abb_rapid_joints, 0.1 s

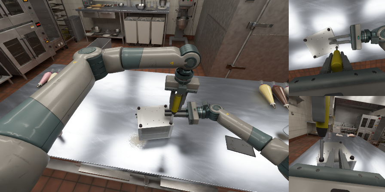R joints 46 38 -64 82 -38 51 -94, 610 -47 179, -1 99 -17, 100 0 0, 15. L joints 89 7 -86 93 -91 94 86, 557 -75 293, 0 0 -100, 0 -100 0, 32. Torso joints 781. Camera 137 11 751, 71 11 -69, 15 -99 0
T_ROB_R: MoveAbsJ [45.6,38.4,-64.5,81.7,-37.7,51.1,-94.0], vmax, fine, tool0;
T_ROB_R: g_MoveTo 15.3;
T_ROB_L: MoveAbsJ [88.8,6.8,-85.7,93.3,-91.0,94.5,86.5], vmax, fine, tool0;
T_ROB_L: g_MoveTo 32.5;
Set_torso [781.0];

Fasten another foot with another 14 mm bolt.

T_ROB_R: MoveAbsJ [45.7,39.2,-64.4,81.6,-37.4,52.0,-93.7], vmax, fine, tool0;
T_ROB_L: MoveAbsJ [88.6,7.0,-85.8,93.4,-91.3,94.1,86.5], vmax, fine, tool0;
T_ROB_L: g_MoveTo 22.5;
